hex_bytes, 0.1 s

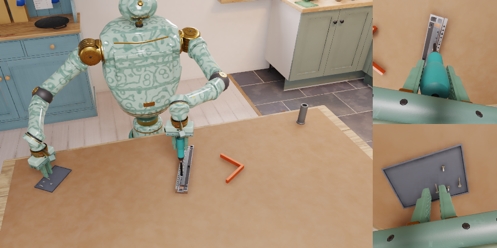R -642 1065 1076, 0 100 0, -39 0 -92, 16. L -38 911 1069, 1 100 0, -100 1 9, 37. Base. Camera 1108, -1 60 80, 100 1 0

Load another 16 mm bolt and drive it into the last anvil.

7FB7FD814800800800E517FE801811800800800C0F800800800
